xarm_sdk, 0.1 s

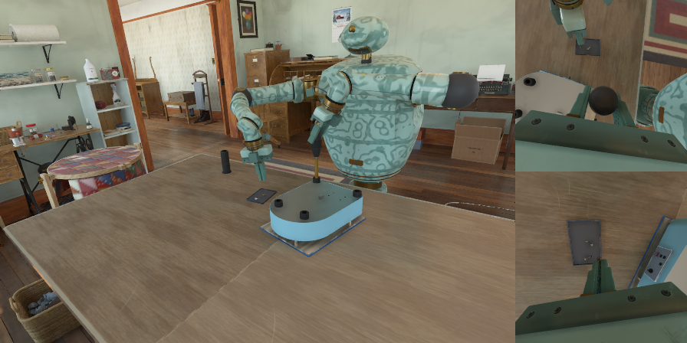R 495 -228 97, -8 13 -99, -32 93 15, 3. L 413 -47 251, -3 -48 -88, -100 7 0, 37. Base. Camera 1301 439 535, -71 -61 -37, -63 78 -8
right.set_servo_cartesian([494.9, -227.8, 97.0, 171.4, -2.0, -160.6])
right.set_gripper_position(22)
left.set_servo_cartesian([413.2, -47.1, 251.2, -179.7, -28.5, -94.2])
left.set_gripper_position(286)
base.move(0.0, 0.0, 0.0)

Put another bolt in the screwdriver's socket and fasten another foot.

right.set_servo_cartesian([498.3, -217.8, 106.7, 168.2, -3.6, -169.0])
right.set_gripper_position(1)
left.set_servo_cartesian([412.9, -47.7, 246.8, -179.7, -28.4, -94.3])
left.set_gripper_position(210)
